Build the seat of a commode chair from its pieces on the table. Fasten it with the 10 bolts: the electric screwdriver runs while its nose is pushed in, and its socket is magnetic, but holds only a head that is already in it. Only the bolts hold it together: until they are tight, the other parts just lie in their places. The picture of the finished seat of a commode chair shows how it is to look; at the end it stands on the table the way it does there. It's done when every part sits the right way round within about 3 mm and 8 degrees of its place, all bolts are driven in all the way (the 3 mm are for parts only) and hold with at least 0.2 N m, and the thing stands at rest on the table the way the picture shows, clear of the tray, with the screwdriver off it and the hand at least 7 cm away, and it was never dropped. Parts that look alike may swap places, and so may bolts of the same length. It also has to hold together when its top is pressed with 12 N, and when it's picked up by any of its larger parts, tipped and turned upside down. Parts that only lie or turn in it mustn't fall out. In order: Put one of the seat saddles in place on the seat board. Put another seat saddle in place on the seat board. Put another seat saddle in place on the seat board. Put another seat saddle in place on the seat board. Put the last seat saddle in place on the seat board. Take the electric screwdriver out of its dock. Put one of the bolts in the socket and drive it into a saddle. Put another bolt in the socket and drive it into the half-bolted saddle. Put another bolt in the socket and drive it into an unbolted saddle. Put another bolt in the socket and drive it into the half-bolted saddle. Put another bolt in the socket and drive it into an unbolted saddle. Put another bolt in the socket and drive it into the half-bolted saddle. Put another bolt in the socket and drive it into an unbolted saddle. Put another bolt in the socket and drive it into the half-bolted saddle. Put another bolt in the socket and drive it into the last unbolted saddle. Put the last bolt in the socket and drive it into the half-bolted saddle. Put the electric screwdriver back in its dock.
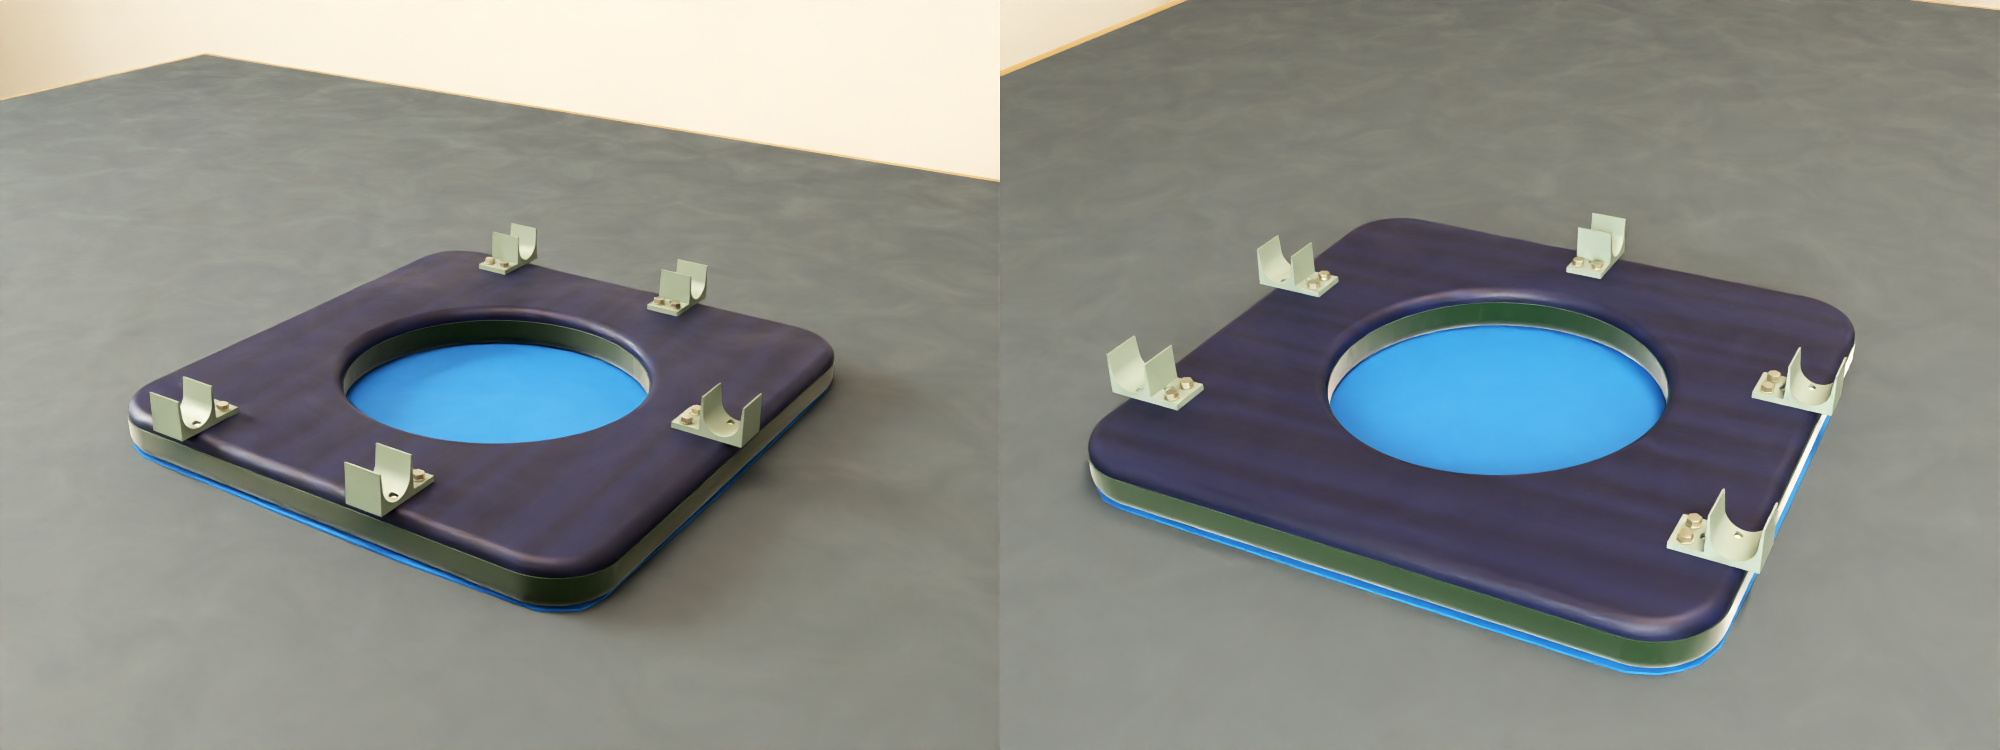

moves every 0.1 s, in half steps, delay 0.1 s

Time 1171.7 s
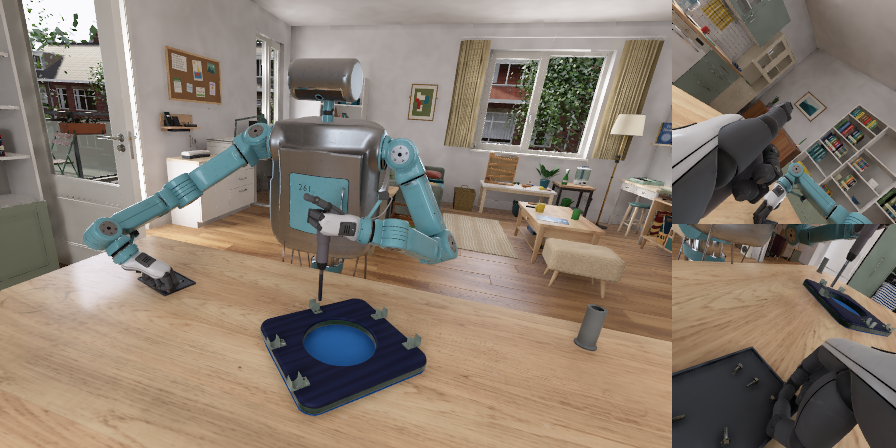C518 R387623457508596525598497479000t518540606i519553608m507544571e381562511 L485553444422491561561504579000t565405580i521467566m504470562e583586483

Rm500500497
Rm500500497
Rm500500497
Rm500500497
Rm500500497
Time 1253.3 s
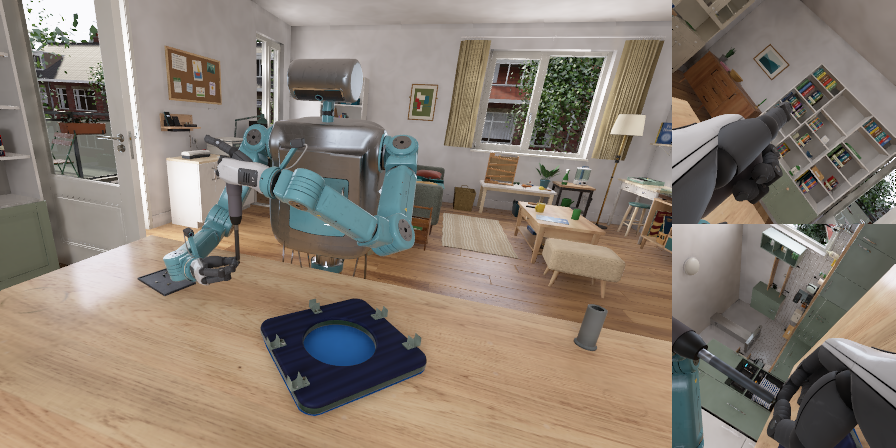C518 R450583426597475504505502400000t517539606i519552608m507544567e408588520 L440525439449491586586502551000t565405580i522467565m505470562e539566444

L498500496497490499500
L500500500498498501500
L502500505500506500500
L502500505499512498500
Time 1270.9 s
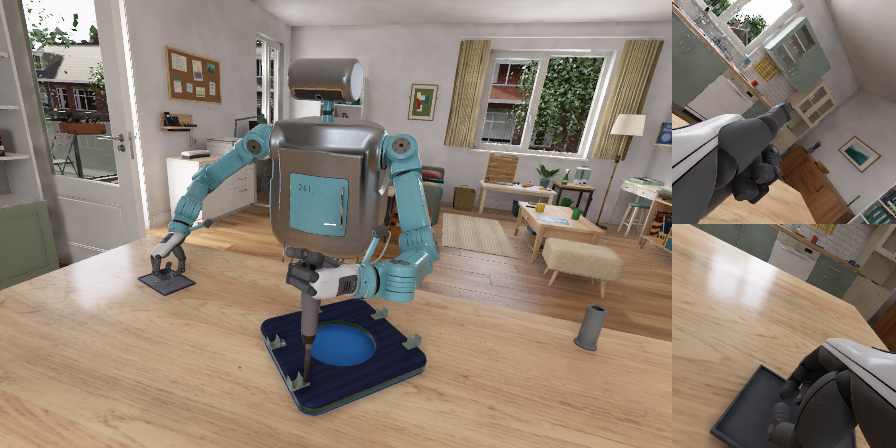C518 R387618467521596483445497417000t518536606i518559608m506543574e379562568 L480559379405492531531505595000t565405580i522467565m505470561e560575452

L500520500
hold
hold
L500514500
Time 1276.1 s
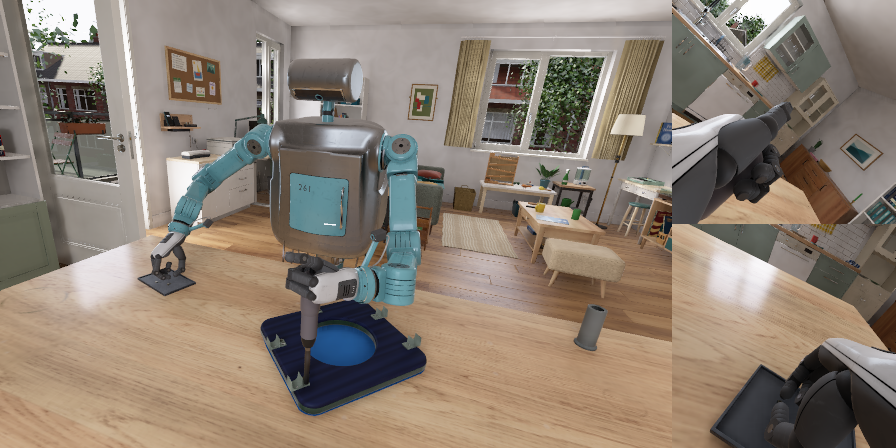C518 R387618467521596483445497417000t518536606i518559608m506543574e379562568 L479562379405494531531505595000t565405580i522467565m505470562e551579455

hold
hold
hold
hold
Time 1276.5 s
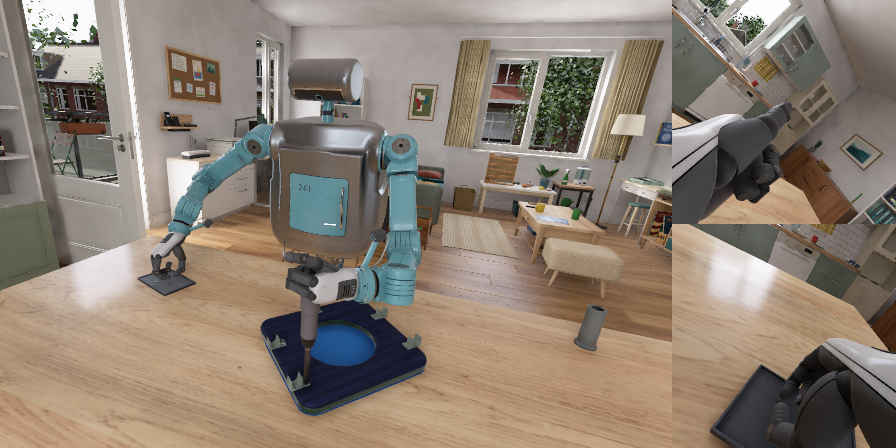C518 R387618467521596483445497417000t518536606i518559608m506543574e379562568 L479562379405494531531505595000t565405580i522467565m505470562e551579455

hold
hold
hold
hold
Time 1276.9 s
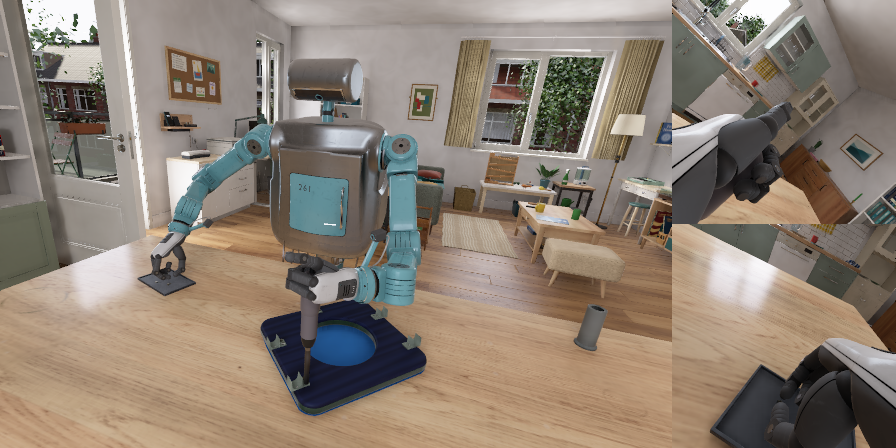C518 R387618467521596483445497417000t518536606i518559608m506543574e379562568 L479562379405494531531505595000t565405580i522467565m505470562e551579455

hold
hold
hold
hold
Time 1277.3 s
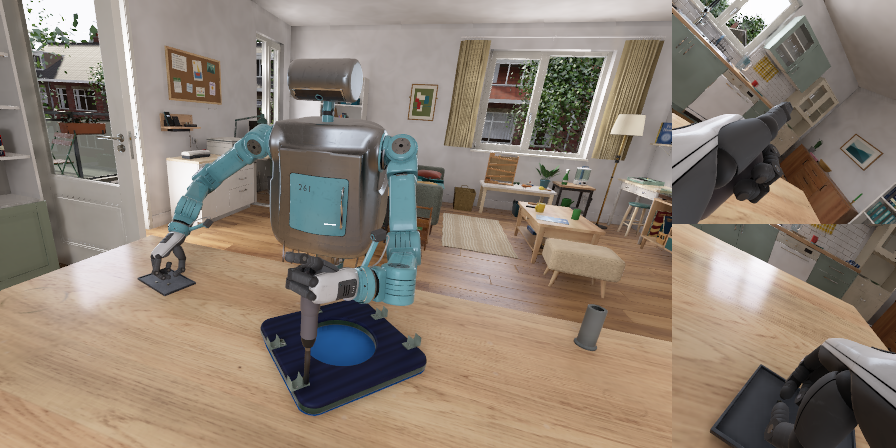C518 R387618467521596483445497417000t518536606i518559608m506543574e379562568 L479562379405494531531505595000t565405580i522467565m505470562e551579455

hold
hold
hold
hold
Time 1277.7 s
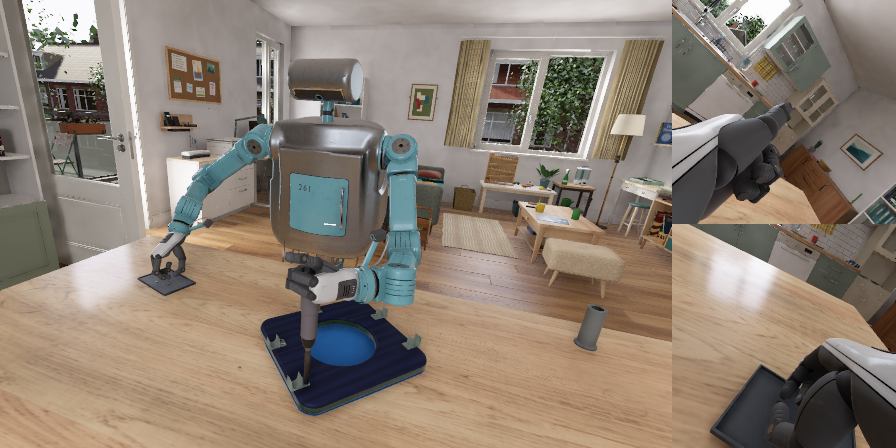C518 R387618467521596483445497417000t518536606i518559608m506543574e379562568 L479562379405494531531505595000t565405580i522467565m505470562e551579455

hold
hold
hold
hold
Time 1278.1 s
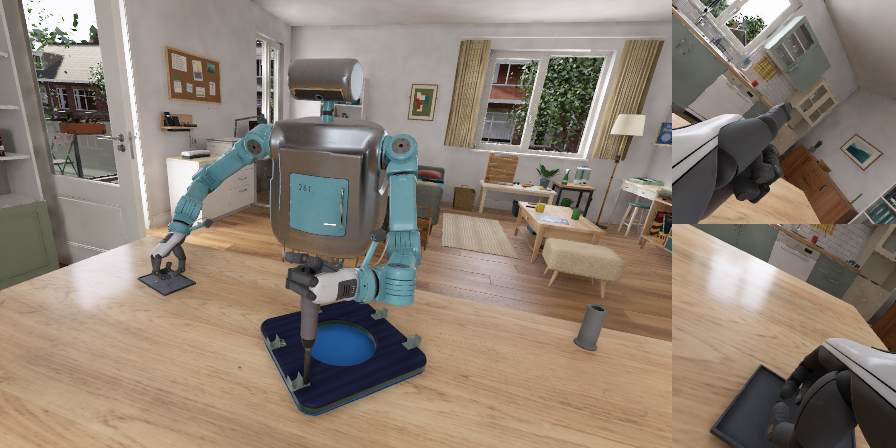C518 R387618467521596483445497417000t518536606i518559608m506543574e379562568 L479562379405494531531505595000t565405580i522467565m505470562e551579455

hold
hold
hold
hold
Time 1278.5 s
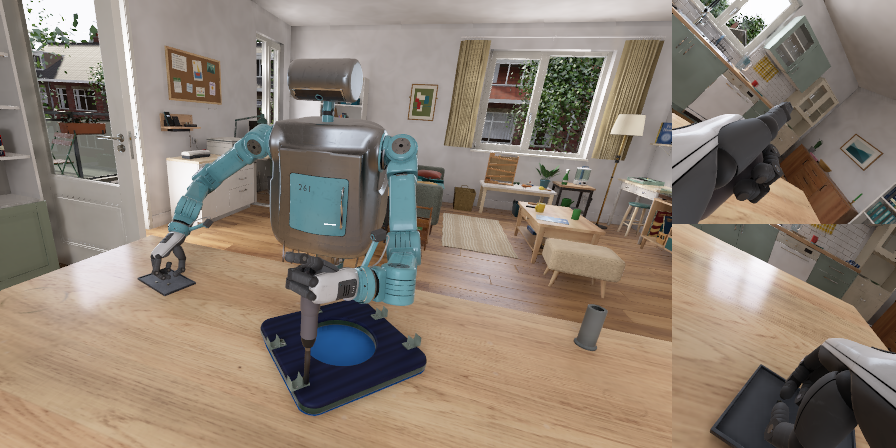C518 R387618467521596483445497417000t518536606i518559608m506543574e379562568 L479562379405494531531505595000t565405580i522467565m505470562e551579455

hold
hold
hold
hold
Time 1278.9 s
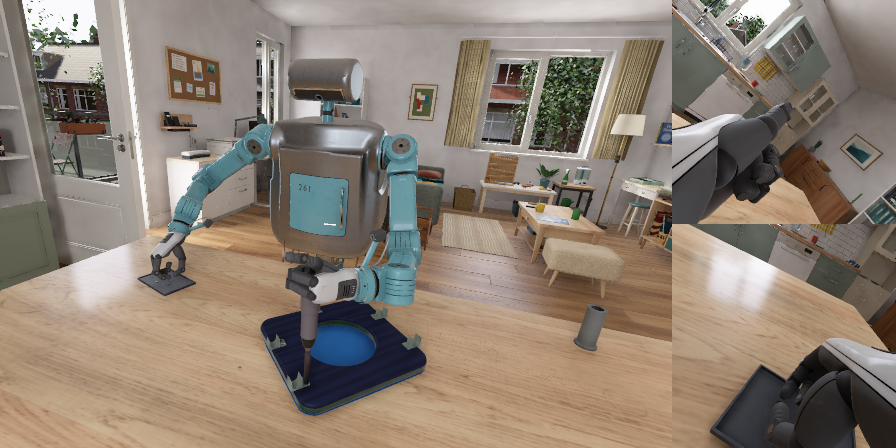C518 R387618467521596483445497417000t518536606i518559608m506543574e379562568 L479562379405494531531505595000t565405580i522467565m505470562e551579455

hold
hold
hold
hold
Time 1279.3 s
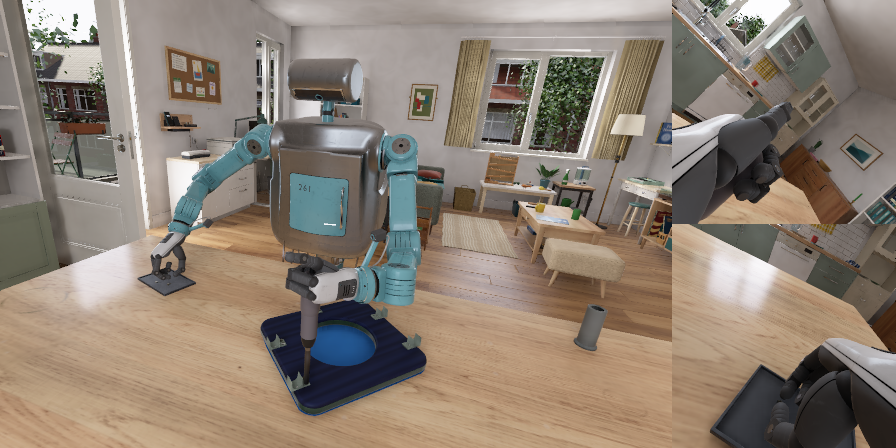C518 R387618467521596483445497417000t518536606i518559608m506543574e379562568 L479562379405494531531505595000t565405580i522467565m505470562e551579455

hold
hold
hold
hold
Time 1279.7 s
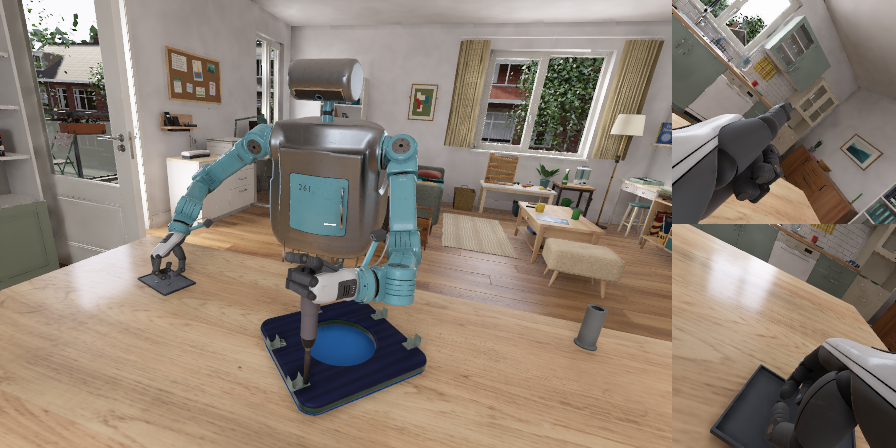C518 R387618467521596483445497417000t518536606i518559608m506543574e379562568 L479562379405494531531505595000t565405580i522467565m505470562e551579455

hold
hold
hold
hold
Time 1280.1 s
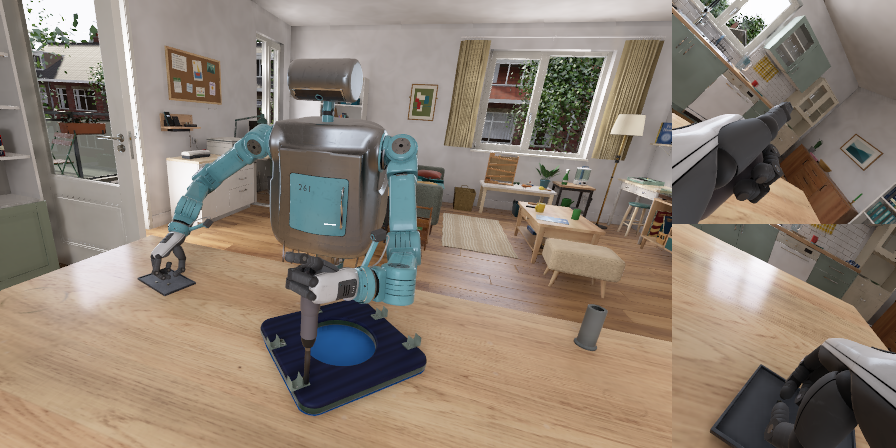C518 R387618467521596483445497417000t518536606i518559608m506543574e379562568 L479562379405494531531505595000t565405580i522467565m505470562e551579455

hold
hold
hold
hold
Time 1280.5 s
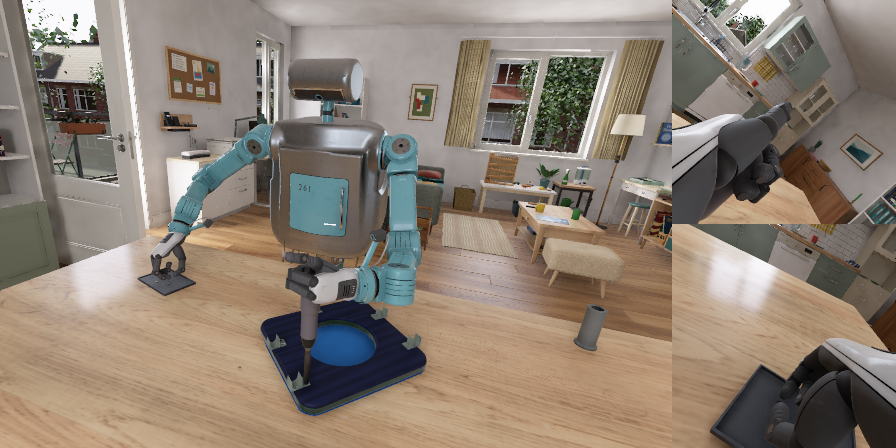C518 R387618467521596483445497417000t518536606i518559608m506543574e379562568 L479562379405494531531505595000t565405580i522467565m505470562e551579455

hold
hold
hold
hold
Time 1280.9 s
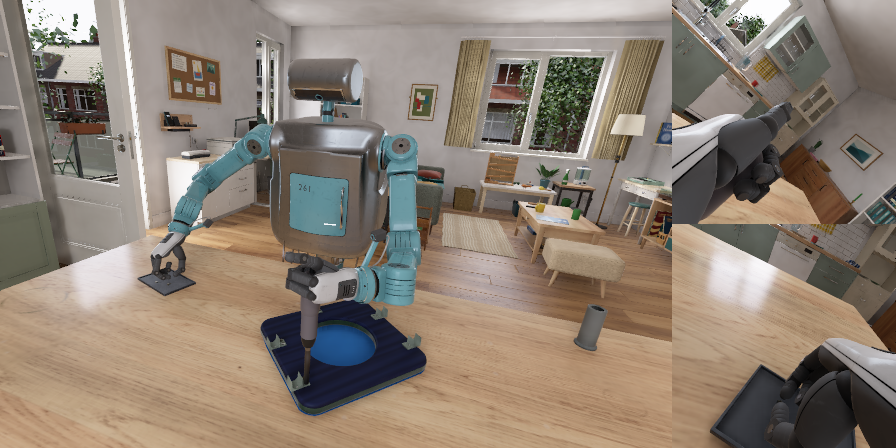C518 R387618467521596483445497417000t518536606i518559608m506543574e379562568 L479562379405494531531505595000t565405580i522467565m505470562e551579455

hold
hold
hold
hold
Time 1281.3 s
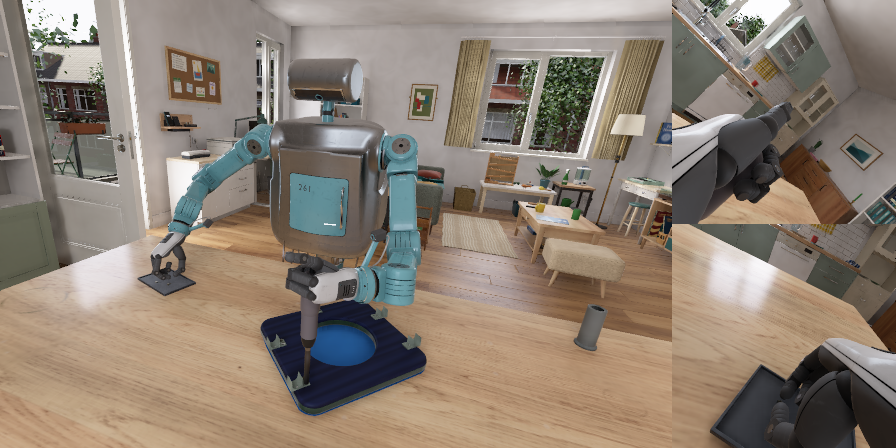C518 R387618467521596483445497417000t518536606i518559608m506543574e379562568 L479562379405494531531505595000t565405580i522467565m505470562e551579455

hold
hold
hold
hold
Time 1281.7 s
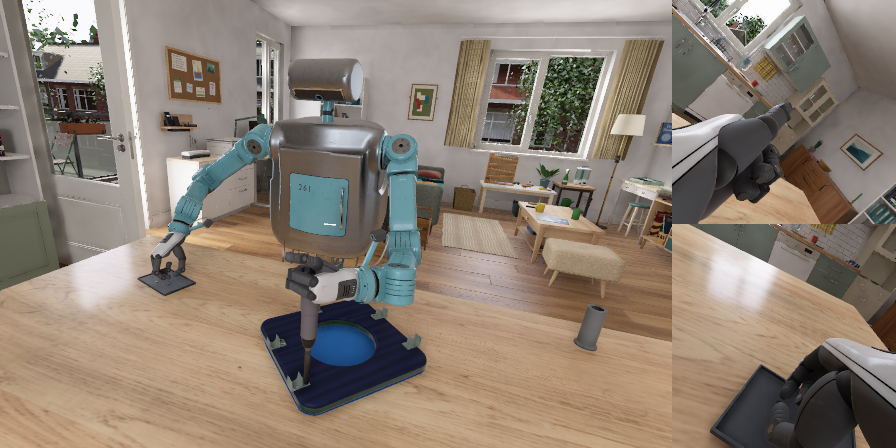C518 R387618467521596483445497417000t518536606i518559608m506543574e379562568 L479562379405494531531505595000t565405580i522467565m505470562e551579455

hold
hold
hold
hold
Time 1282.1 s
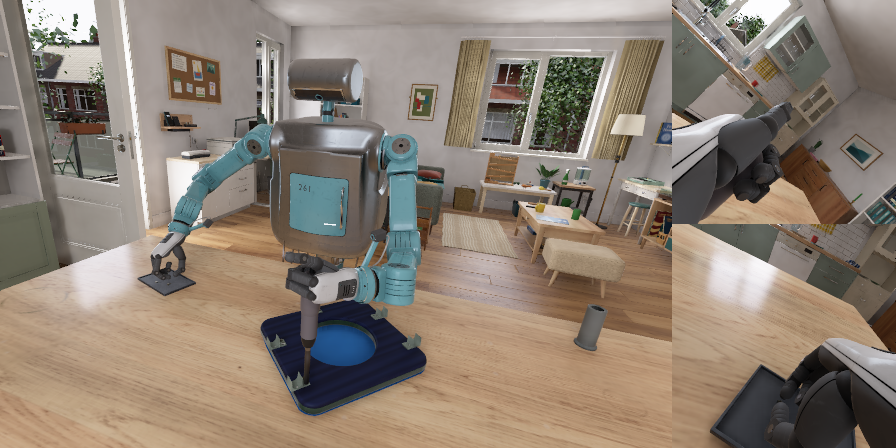C518 R387618467521596483445497417000t518536606i518559608m506543574e379562568 L479562379405494531531505595000t565405580i522467565m505470562e551579455

hold
hold
hold
hold
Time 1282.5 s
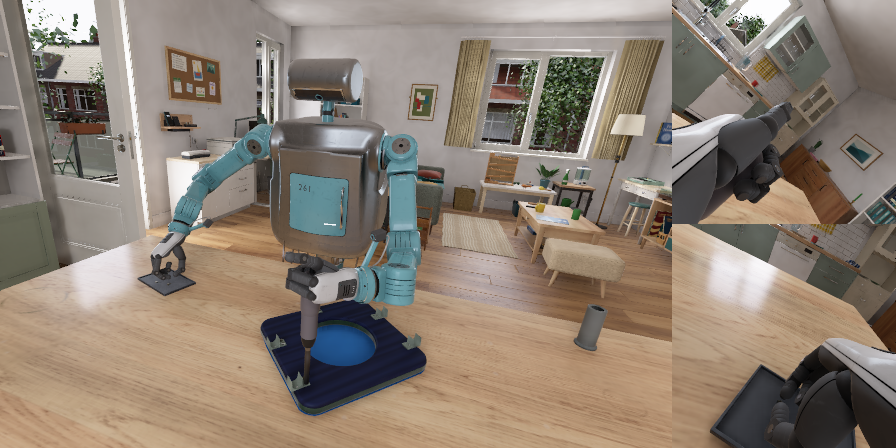C518 R387618467521596483445497417000t518536606i518559608m506543574e379562568 L479562379405494531531505595000t565405580i522467565m505470562e551579455

hold
hold
hold
hold
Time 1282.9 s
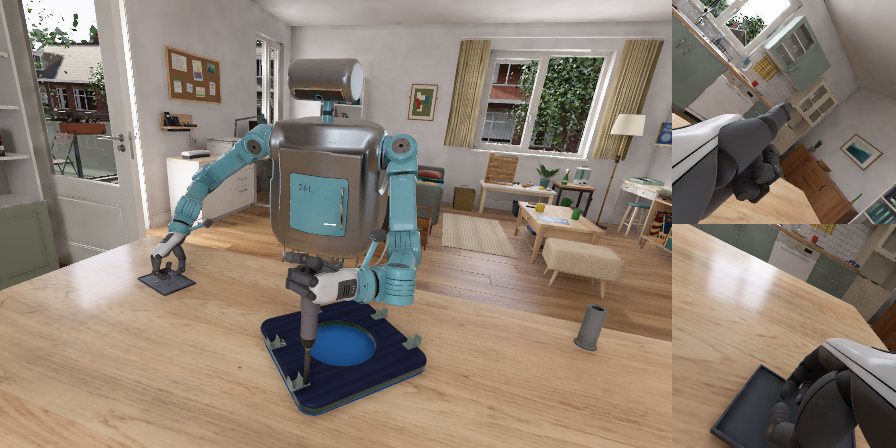C518 R387618467521596483445497417000t518536606i518559608m506543574e379562568 L479562379405494531531505595000t565405580i522467565m505470562e551579455

hold
hold
hold
hold
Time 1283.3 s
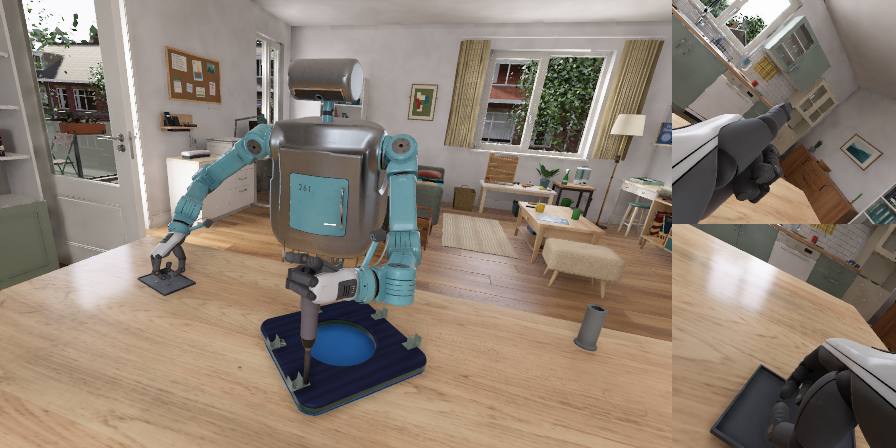C518 R387618467521596483445497417000t518536606i518559608m506543574e379562568 L479562379405494531531505595000t565405580i522467565m505470562e551579455

hold
hold
hold
hold
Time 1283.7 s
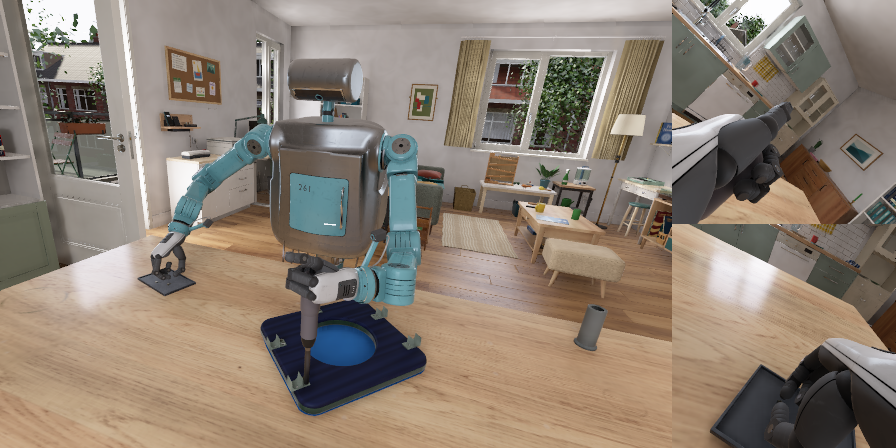C518 R387618467521596483445497417000t518536606i518559608m506543574e379562568 L479562379405494531531505595000t565405580i522467565m505470562e551579455

hold
hold
hold
hold
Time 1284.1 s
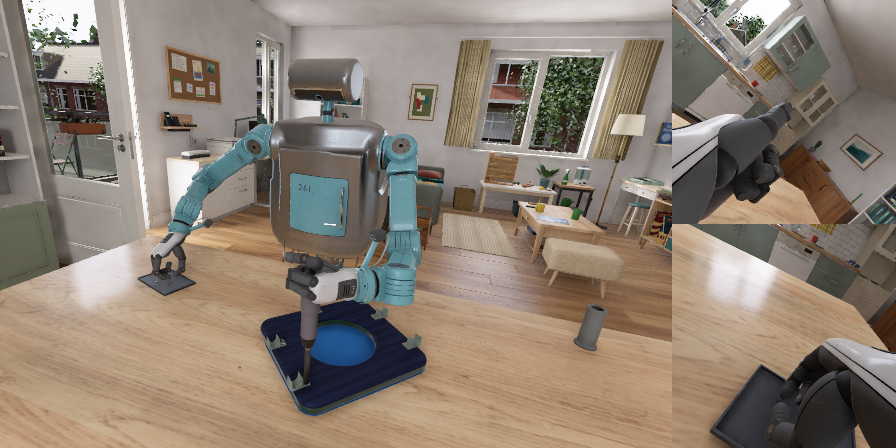C518 R387618467521596483445497417000t518536606i518559608m506543574e379562568 L479562379405494531531505595000t565405580i522467565m505470562e551579455

hold
hold
hold
hold
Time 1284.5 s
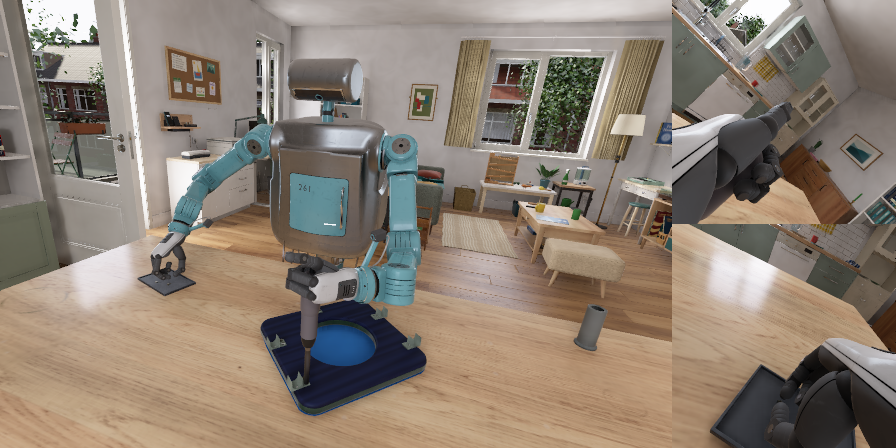C518 R387618467521596483445497417000t518536606i518559608m506543574e379562568 L479562379405494531531505595000t565405580i522467565m505470562e551579455

hold
hold
hold
hold
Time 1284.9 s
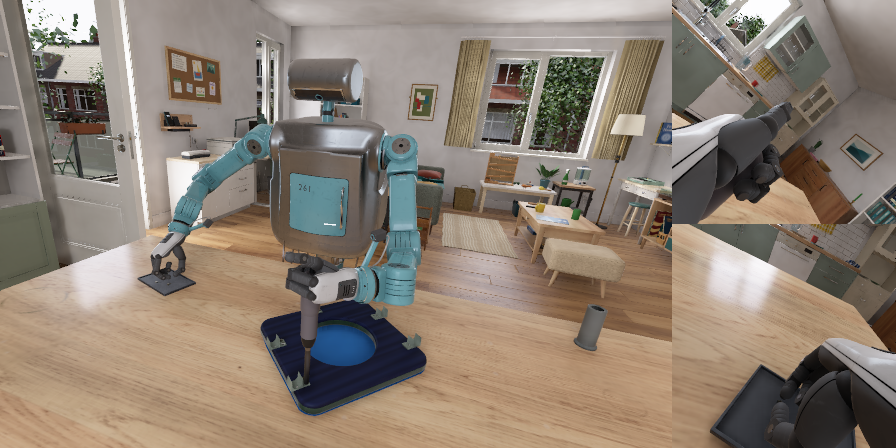C518 R387618467521596483445497417000t518536606i518559608m506543574e379562568 L479562379405494531531505595000t565405580i522467565m505470562e551579455

hold
hold
hold
hold
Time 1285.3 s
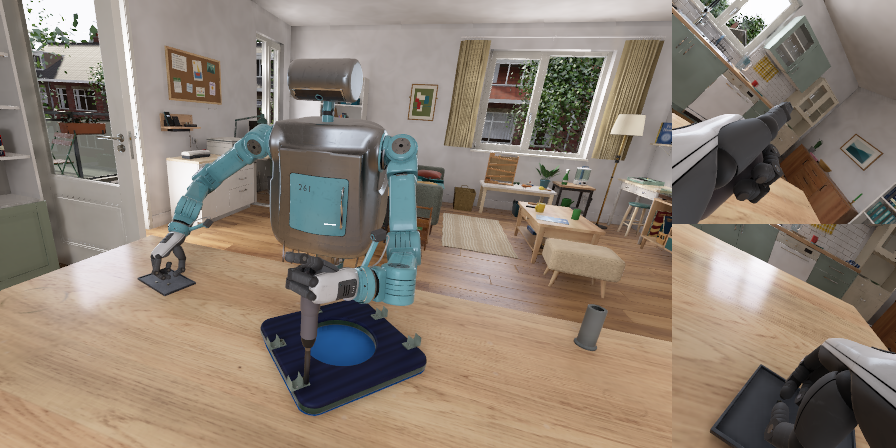C518 R387618467521596483445497417000t518536606i518559608m506543574e379562568 L479562379405494531531505595000t565405580i522467565m505470562e551579455

hold
hold
hold
hold
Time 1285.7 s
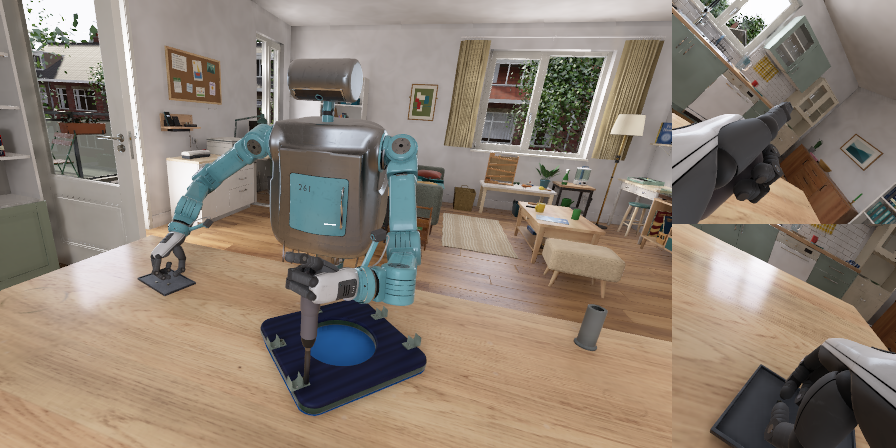C518 R387618467521596483445497417000t518536606i518559608m506543574e379562568 L479562379405494531531505595000t565405580i522467565m505470562e551579455

R501500497500498500500
R501498493500490500500
R504498485500478500500
R509496476500462500500
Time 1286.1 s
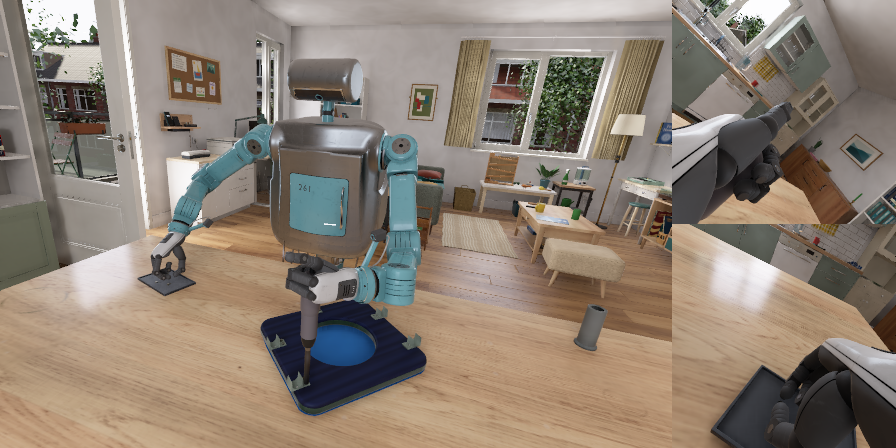C518 R388618466522596484451497413000t518536606i518559608m506543574e377560566 L479562379405494531531505595000t565405580i522467565m505470562e551579455

R513494470502446499500
R512492468502434499500
R508490473500430500500
R502490479500430500500
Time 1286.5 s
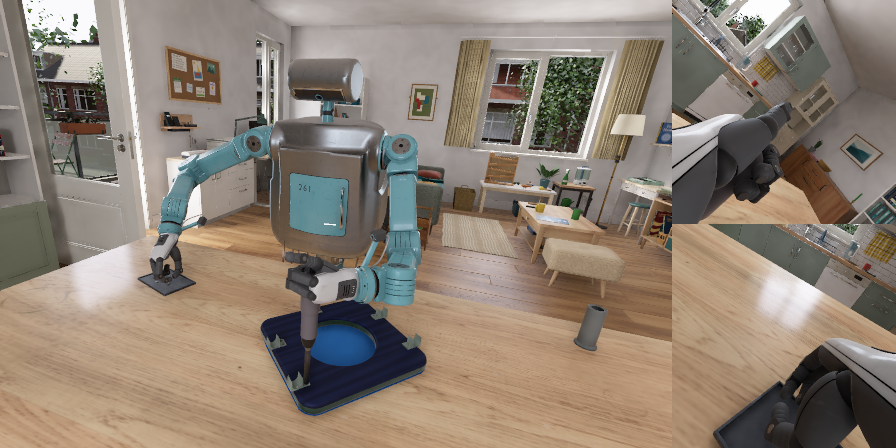C518 R390617461526596495487498401000t518536606i518559608m506543574e368550555 L479562379405494531531505595000t565405580i522467565m505470562e551579455

R500490485500432500500
R497490493500428500500
R491490500500426500500
R483490505499424498500
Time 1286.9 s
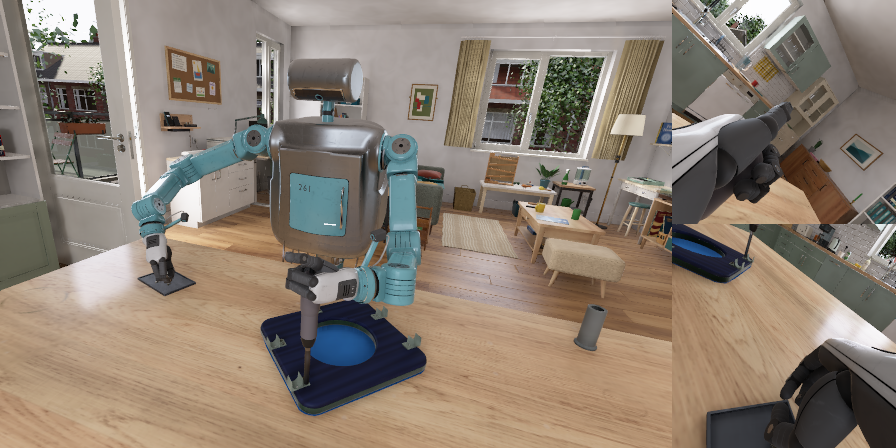C518 R389614460524597510544498410000t518536606i518559608m506543574e369554545 L479562379405494531531505595000t565405580i522467565m505470562e551579455

R474492511500424500500
R472498515500432500500
R472506515500442500500
R478516514501456502500
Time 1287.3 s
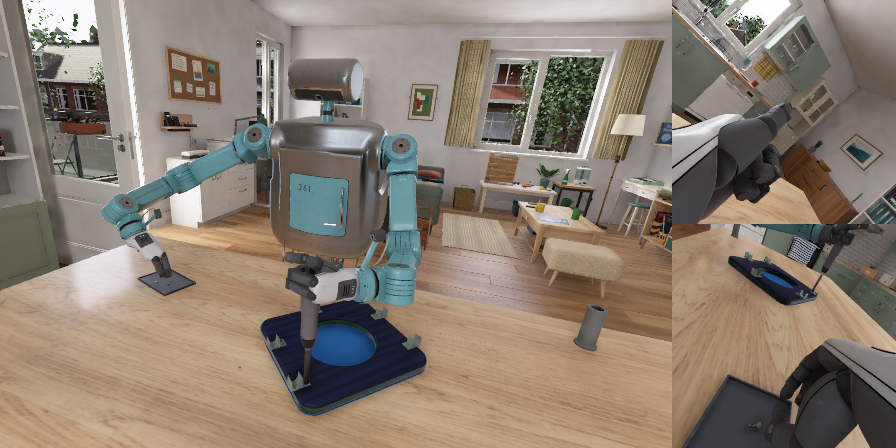C518 R385613462519596518578496437000t518536606i518559608m506543574e371558532 L479562379405494531531505595000t565405580i522467565m505470562e551579455

R486522513501472502500
R495524509501486502500
R500520504
hold
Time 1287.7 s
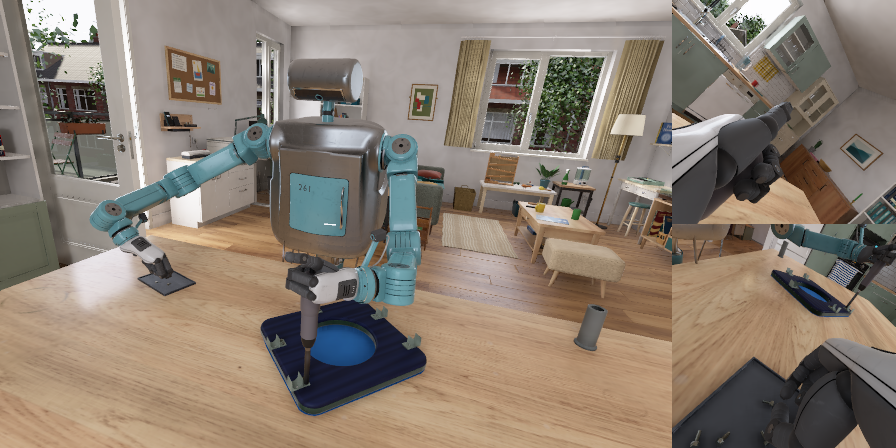C518 R382617465515597521588497453000t518536606i518559608m506543574e372559529 L479562379405494531531505595000t565405580i522467565m505470562e551579455

hold
hold
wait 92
R504500494500506500500
R509500485500514500500
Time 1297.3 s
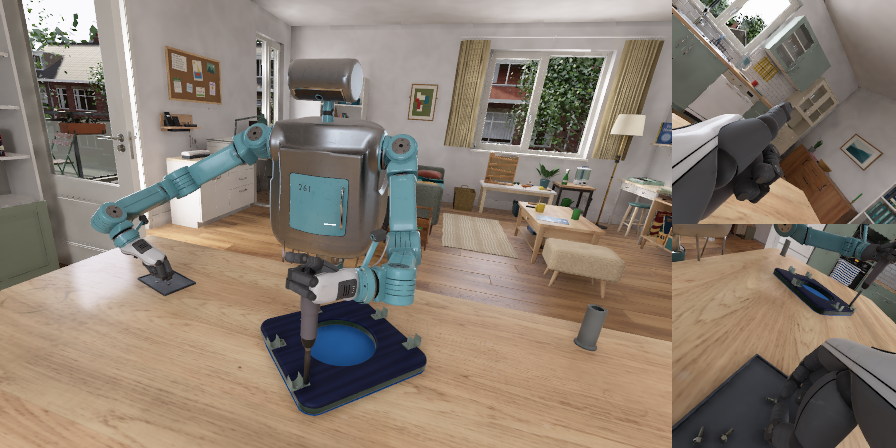C518 R382618465515597521588497452000t518536606i518559608m506543574e372559529 L479562379405494531531505595000t565405580i522467565m505470562e551579455

R518498472500528500500
R530496459502544499500
R538496446500560500500
R541496440500570500500e498500529
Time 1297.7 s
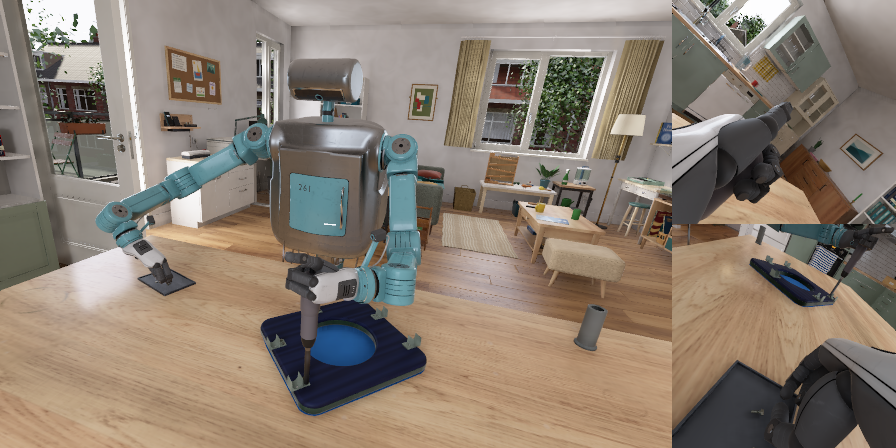C518 R387617458520596518573498432000t518536606i518559608m506543574e372560533 L479562379405494531531505595000t565405580i522467565m505470562e551579455

R537494440500576500500
R527496447500580500500
R516496456498580501500
R507494466497578499500
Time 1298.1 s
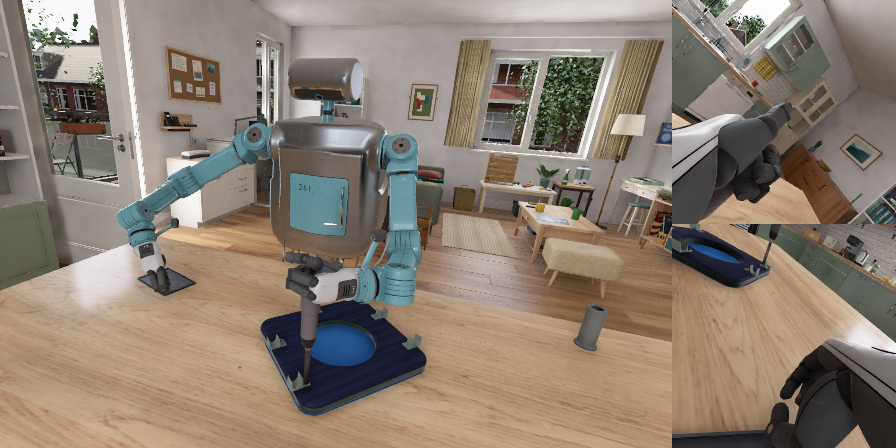C518 R394617446526596506526499404000t518536606i518559608m506543574e372560538 L479562379405494531531505595000t565405580i522467565m505470562e551578455

R499492478497578499500
R494494492498578501500
R488494503498578501500
R480494515498580501500e535550526
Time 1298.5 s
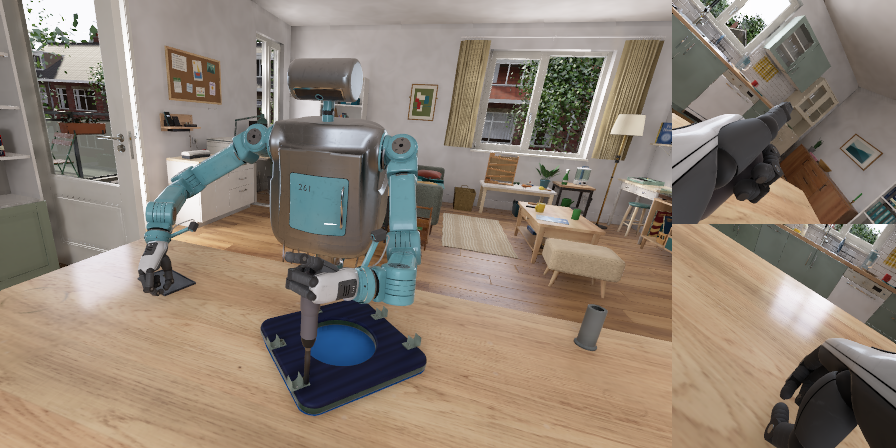C518 R393615443524597491471498404000t518536606i518559608m506543574e374564543 L479562379405494531531505595000t565405580i522467565m505470562e551578455

R478496529500580500500
R478498545500580500500
R480496559500580500500
R481496572503580501500
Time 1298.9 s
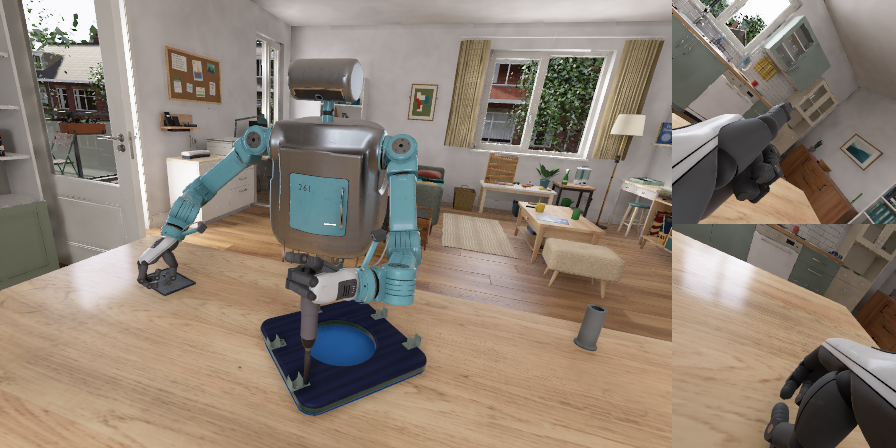C518 R389614449516596478424497435000t518536606i518559608m506543574e383574548 L479562379405494531531505595000t565405580i522467565m505470562e551579455

R485500576503576501500
R490506577503568501500e539530518
R494516562503554501500
R496524541503538501500
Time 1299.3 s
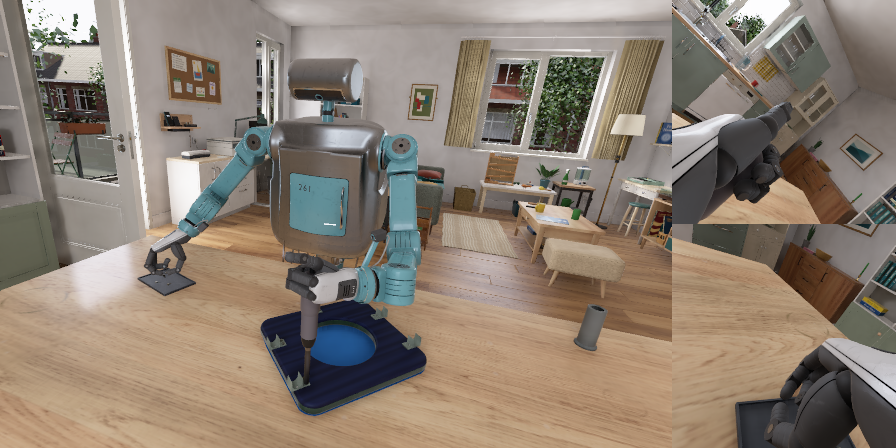C518 R385614466501596472401497485000t518536606i518559608m506543574e391580553 L479562379405494531531505595000t565405580i522467565m505470562e551579455

R498528521504522498500
R500524504
R501516497503502501500
R501508497
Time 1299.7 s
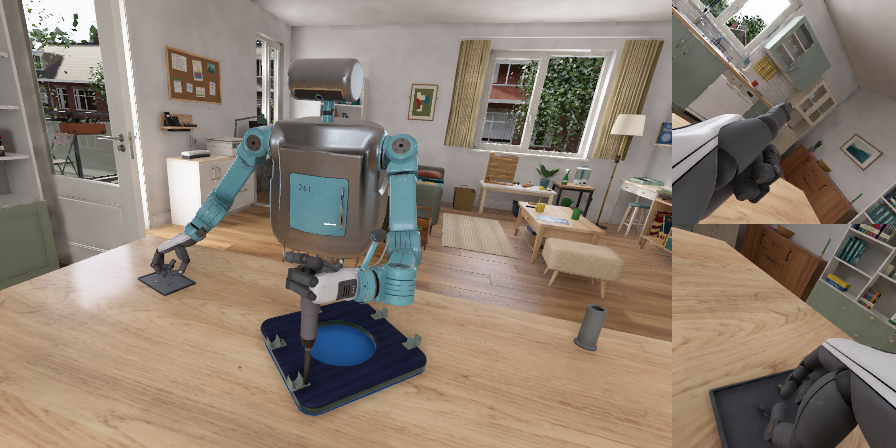C518 R385618468499596474400498495000t518536606i518559608m506543574e394583553 L479562379405494531531505595000t565405580i522467565m505470562e551579455

hold
hold
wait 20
R501502497
R502506495 L500512500
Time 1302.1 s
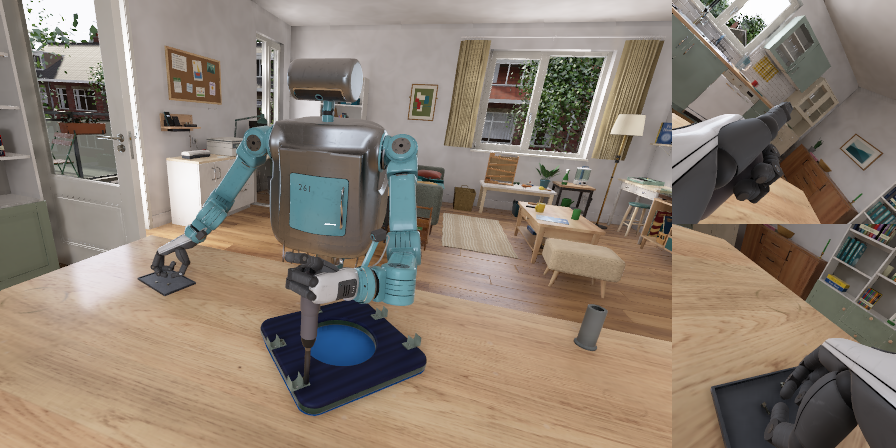C518 R385619468499597474400497495000t518536606i518559608m506543574e394583553 L479562379405494531531505595000t565405580i522467565m505470562e551579455

R503510492 L500506500e507502501
R503514492 L500498500
R503518492 L502488499
R503516497 L500474500
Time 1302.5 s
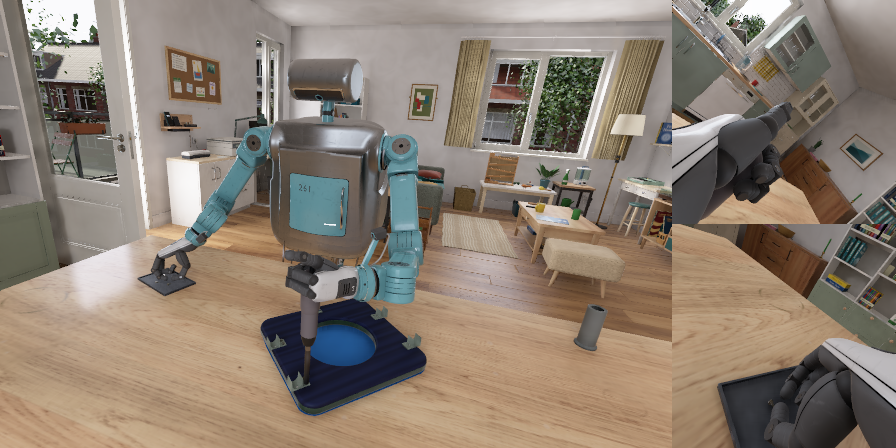C518 R386622467499597474400497495000t518536606i518559608m506543574e395584552 L479560379405493531531504595000t565405580i522467564m505470562e552578455

R502514499 L500460500
R501510502 L500460500
R500506500 L502476499
L502488499
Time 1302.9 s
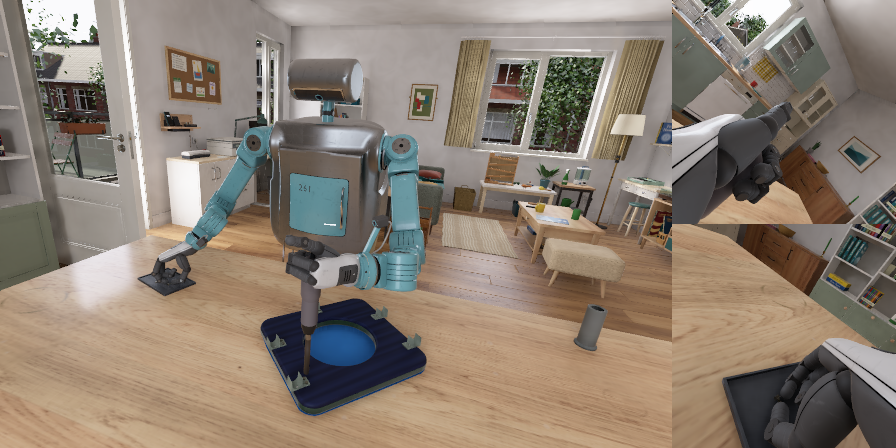C518 R386623467499597474400497495000t518536606i518559608m506543574e396584552 L480554379405492531531504595000t565405580i522467564m505470562e553577453

R500504500
hold
hold
hold
hold
Rt500499501
hold
hold
Rt500499502
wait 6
Rt499498502
hold
hold
hold
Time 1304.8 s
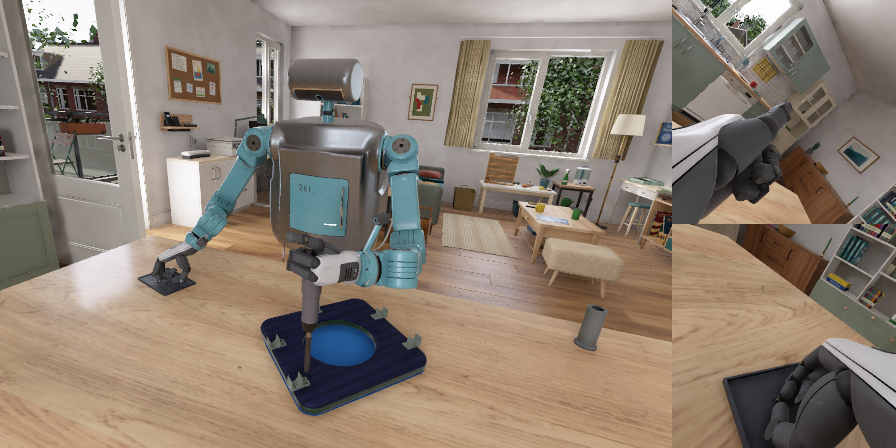C518 R386623466499596474400497495000t517536606i518558608m506543574e396584552 L480553379405492531531504595000t565405580i522467564m505470562e553577453

R498506501t500500501i500498500
Rt500503500i500495500
hold
Rt500503500i501495500
Ri501496500
Rt500502501
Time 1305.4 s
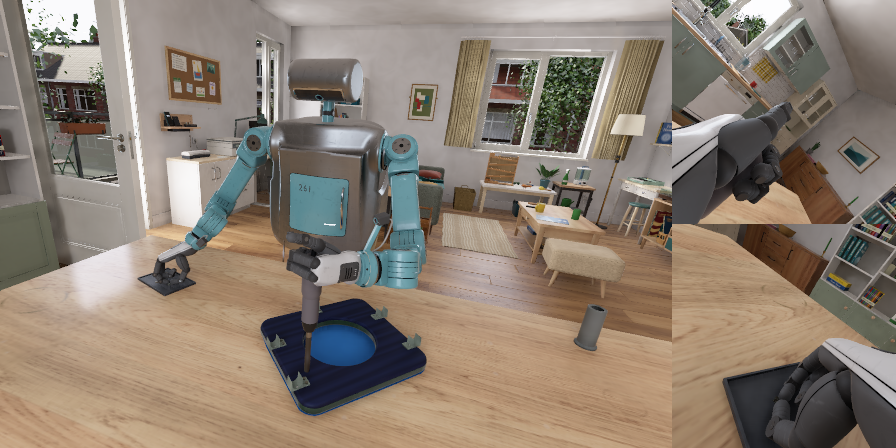C518 R386623467499597474400497495000t518539606i519553608m506543574e396584552 L480553379405492531531504595000t565405580i522467564m505470562e553577453

Rt500498500i500499499
Rt500501499i500498498m500500499
Ri500497498m500500497
Rt500502499
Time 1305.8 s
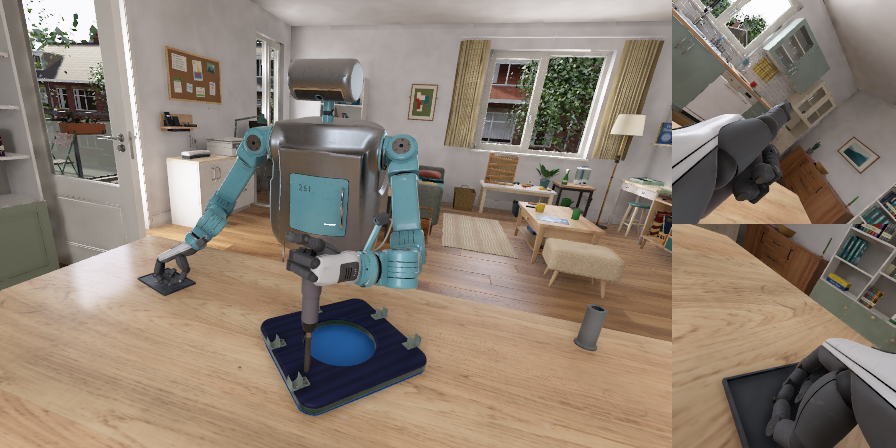C518 R386623467499597474400497495000t518539605i519552607m506543574e396584552 L480553379405492531531504595000t565405580i522467564m505470562e553577453

Rm500500497
R501502502m500500497
R501500502m500500497
Rm500500497
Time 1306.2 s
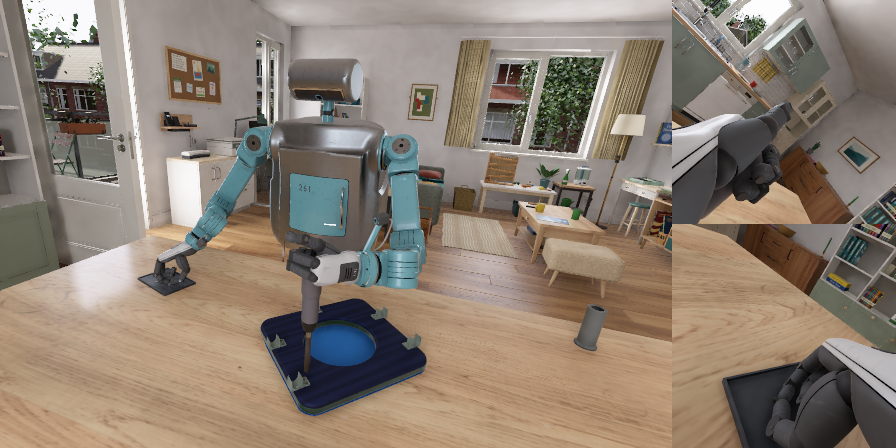C518 R386623467499597474400497495000t518539605i519552608m507543569e396584552 L480553379405492531531504595000t565405580i522467564m505470562e553577453

R500500500t500503499m500500497
Rm500500497
Rm500500497
Rm500501498
